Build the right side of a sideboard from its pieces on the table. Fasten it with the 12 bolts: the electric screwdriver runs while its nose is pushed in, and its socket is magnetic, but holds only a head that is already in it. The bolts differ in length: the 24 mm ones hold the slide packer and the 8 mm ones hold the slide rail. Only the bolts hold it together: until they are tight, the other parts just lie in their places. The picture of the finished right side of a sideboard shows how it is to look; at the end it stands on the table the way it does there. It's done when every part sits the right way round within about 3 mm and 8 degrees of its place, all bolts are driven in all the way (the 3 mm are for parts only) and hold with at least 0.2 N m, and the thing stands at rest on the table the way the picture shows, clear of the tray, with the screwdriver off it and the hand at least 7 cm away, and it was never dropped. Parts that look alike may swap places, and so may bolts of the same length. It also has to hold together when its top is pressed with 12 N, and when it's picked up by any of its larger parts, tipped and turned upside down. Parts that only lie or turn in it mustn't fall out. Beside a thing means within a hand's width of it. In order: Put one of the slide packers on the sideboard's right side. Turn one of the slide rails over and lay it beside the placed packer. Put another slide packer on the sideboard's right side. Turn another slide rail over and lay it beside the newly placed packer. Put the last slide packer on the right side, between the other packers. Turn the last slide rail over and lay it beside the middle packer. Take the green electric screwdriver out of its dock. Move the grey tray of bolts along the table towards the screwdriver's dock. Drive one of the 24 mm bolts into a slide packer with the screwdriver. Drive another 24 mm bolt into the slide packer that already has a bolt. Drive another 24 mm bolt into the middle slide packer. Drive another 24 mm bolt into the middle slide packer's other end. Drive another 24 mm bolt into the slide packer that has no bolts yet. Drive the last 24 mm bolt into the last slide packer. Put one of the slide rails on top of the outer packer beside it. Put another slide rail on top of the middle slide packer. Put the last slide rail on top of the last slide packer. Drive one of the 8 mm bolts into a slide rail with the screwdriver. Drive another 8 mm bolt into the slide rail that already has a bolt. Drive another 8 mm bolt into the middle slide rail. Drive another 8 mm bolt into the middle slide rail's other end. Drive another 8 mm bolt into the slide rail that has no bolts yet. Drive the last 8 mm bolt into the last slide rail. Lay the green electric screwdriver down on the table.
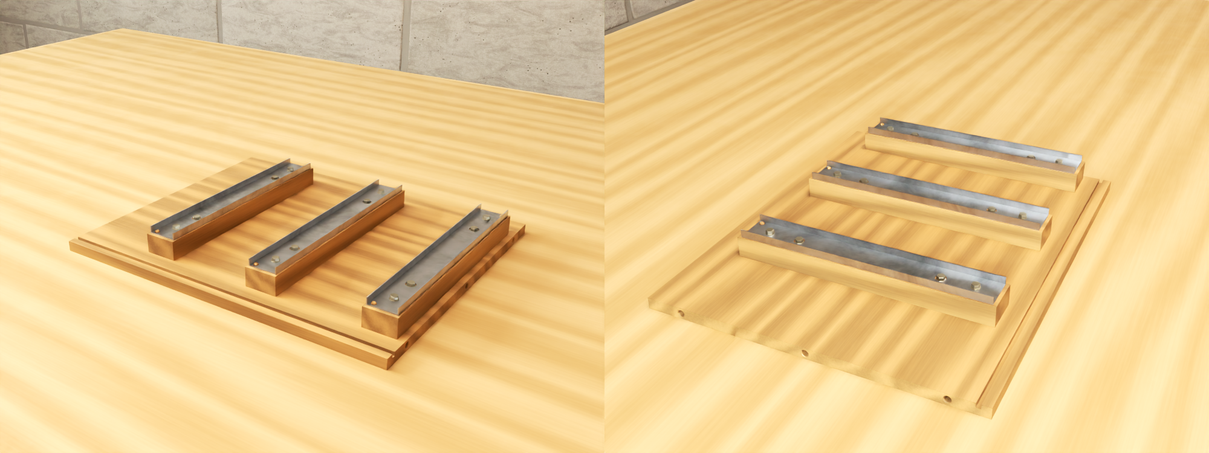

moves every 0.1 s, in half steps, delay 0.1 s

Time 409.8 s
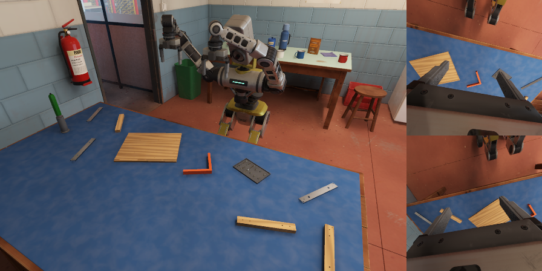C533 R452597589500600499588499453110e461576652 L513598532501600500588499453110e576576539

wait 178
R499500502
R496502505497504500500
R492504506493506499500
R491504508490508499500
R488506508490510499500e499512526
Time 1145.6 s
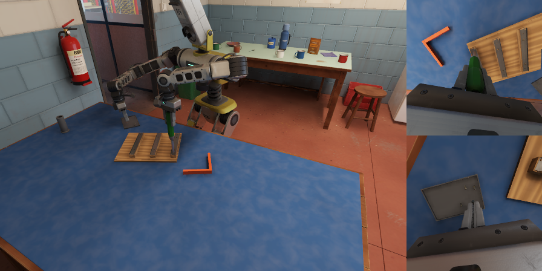C533 R384673557520598497536490407002e387623629 L460637481500600499418501558028e531569475

R544488482497534448500
R542486481497534448500
R544484479497534448500
R545482478497534448500 L500510500
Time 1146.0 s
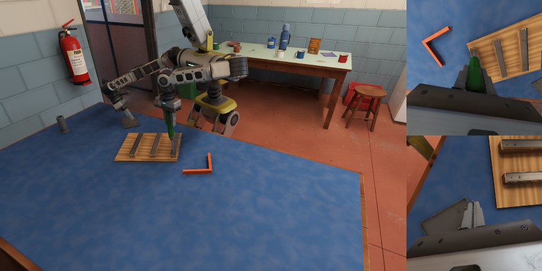C533 R394670553555582485504480402002e388627629 L460637481500600499418500558028e531569475

R542482478497534448500
R539482478496534446500 L500510500
R538482477496534446500
R536482476497534448500 L500512500
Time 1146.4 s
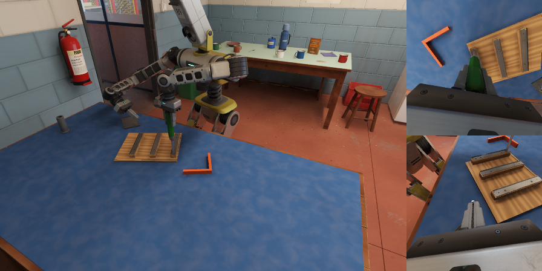C533 R403666548577554466471482406002e391633631 L460637481500600499418501558028e531570475

R534482476497534448500
R531482479498530453500
R523486483499522465500
R512492489498514477500
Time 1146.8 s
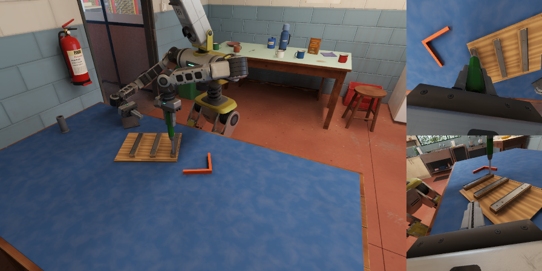C533 R410662544581525447446497416002e397640637 L460637481500600499418501558028e531570475

R504496495
R501500498
hold
hold
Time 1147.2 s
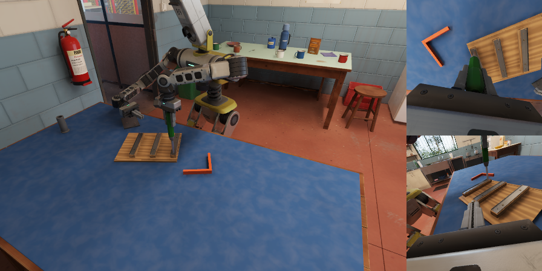C533 R411661543580518443442500419002e399642638 L460637481500600499418501558028e531570475

hold
L500512500
hold
L501512498
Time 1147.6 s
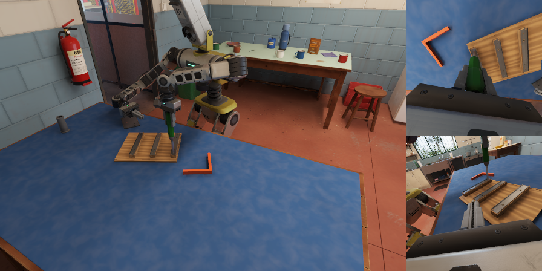C533 R411661543580519443442500418002e399642638 L460637481501600499418501558028e530570475

hold
hold
hold
hold
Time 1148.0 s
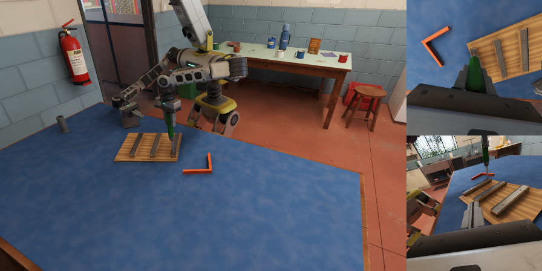C533 R411661543580519443442500418002e399642638 L460638481500600499419501558028e531570475

hold
hold
hold
hold
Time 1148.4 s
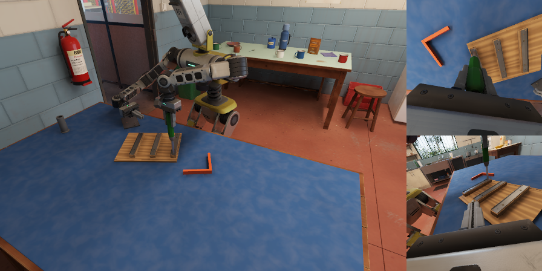C533 R411661543580519443442500418002e399642638 L460638481500600499418501557028e531570475

hold
hold
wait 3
L500504500500498500500
L500494500500492500500
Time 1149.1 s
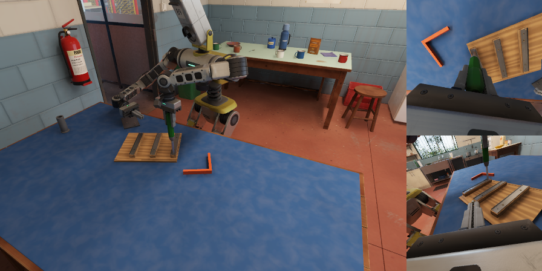C533 R411661543580519443442500418002e399642638 L460638481500600499418501558028e531570475

L500488500500490500500
L500486500
L500484500
L500488500
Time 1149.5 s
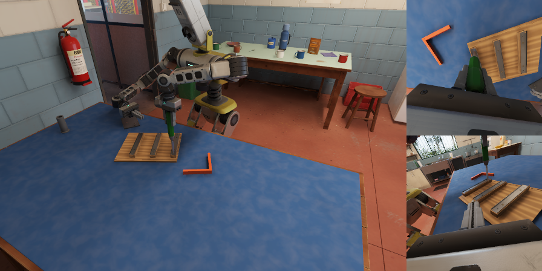C533 R411661543580519443442500418002e399642638 L460636481500600499416500554028e531569475

R500500500
hold
hold
hold
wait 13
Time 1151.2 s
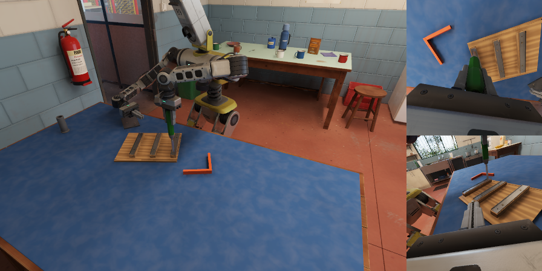C533 R411661543580519443442500418002e399642638 L460635481500600499416501554028e531569476

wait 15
L500496500
L500480503
L498460506
L478454529
L456462555500502500500e452468519
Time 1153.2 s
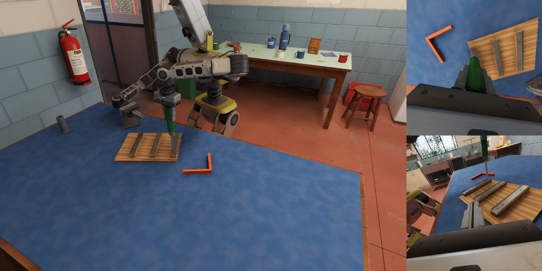C533 R411661543580519443442500418002e399642638 L460629482500600499416501554028e531567476

L442470568
L436476575500502500500
L437478577
L438480579
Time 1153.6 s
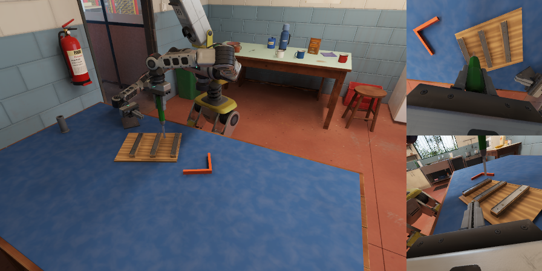C533 R411661543580519443442500418002e399642638 L447623498501600499417501555028e518561481

L438478579500502500500
L438478579
L439480577502502501500e433486551
L438480576502502501500
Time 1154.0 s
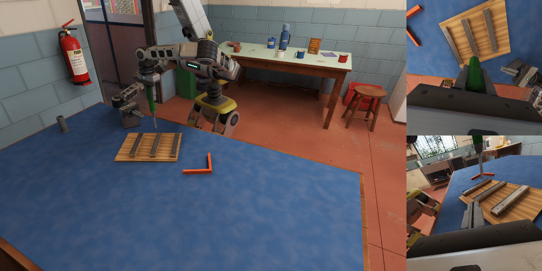C533 R411661543580519443442500418002e399642638 L433619515501600499417501556028e502558490

L438480576499502502500
L439480577499502502500
L439480577
L442480574502502501500
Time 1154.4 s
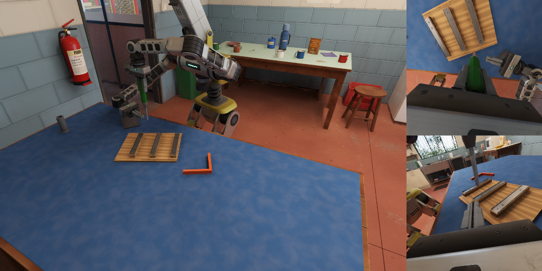C533 R411661543580519443442500418002e399642638 L419615532501600499418501557028e487557503

L456492557
L472502536
L487504515
hold
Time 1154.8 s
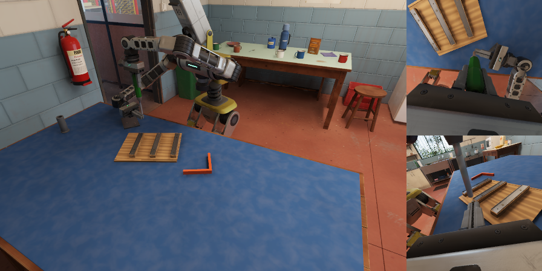C533 R411661543580519443442500418002e399642638 L411614543500600500418500558028e477559515

hold
hold
hold
L500498500
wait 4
L500500500
L498506499
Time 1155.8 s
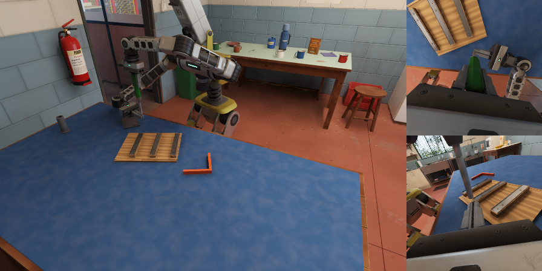C533 R411661543580519443442500418002e399642638 L410614543500600500418500558028e477559515

L498512499498502499500
L500510500
L499506502
L498504499
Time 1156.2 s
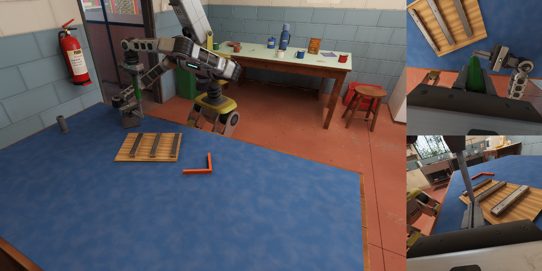C533 R411661543580519443442500418002e399642638 L410616543501600499419501558028e476560515

R500498500 L500502497
L504500498
L506500502
R500496500498500499500 L502500504
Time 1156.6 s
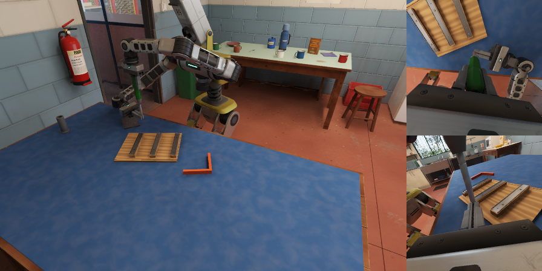C533 R411661543580519443442500418002e399642638 L410617543500600500419501558028e476560515

L498500506500500500500
L496502502
L497502495
L502502494
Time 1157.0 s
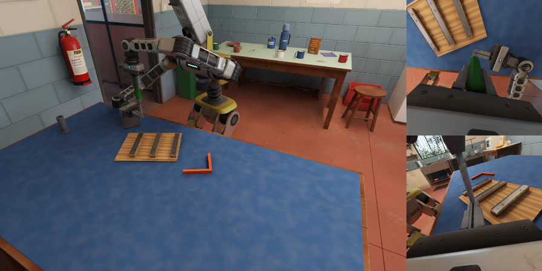C533 R411661543580519443442500418002e399642638 L410617543500600499419501558028e476560515

L507502498
L503500505
L499500507498502499500
L496502505500516497500
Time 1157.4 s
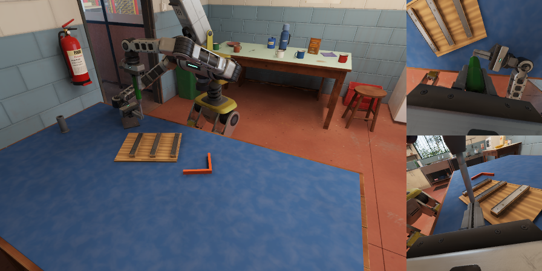C533 R411661543580519443442500418002e399642638 L411617543500600499419500558028e477560514

L498504499501530498500
L500504497502536501500
L501502498502538501500
L500502500500538500500
